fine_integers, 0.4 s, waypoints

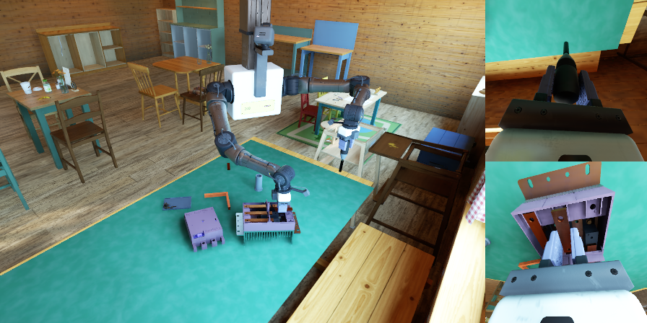R 669 -105 160, 2 2 -100, 96 -29 1, 18. L 542 285 346, 0 0 -100, -23 97 0, 37. Base. Camera 1557 -602 1024, -80 28 -53, 32 95 0
66886,-10535,16027,-25209,-18703,-363,1766,54224,28474,34598,-3604,31185,44,3668,0,0,0

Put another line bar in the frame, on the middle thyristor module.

66841,-10890,14877,-25259,-18739,-191,0,54241,28488,34733,-3605,31182,45,49,-19,-9,-1
